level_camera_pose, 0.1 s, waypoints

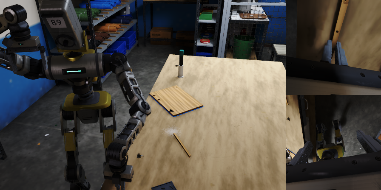R -467 396 914, -1 100 0, -100 -1 -8, 110. L -125 868 697, 0 100 0, 98 0 -18, 9. Base. Camera 888, -2 51 86, 100 4 0
R383599479499600500400499492110 L469717424500600500598500482009 B500500500

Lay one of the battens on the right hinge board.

L469713424500600500598500482006 B500500499
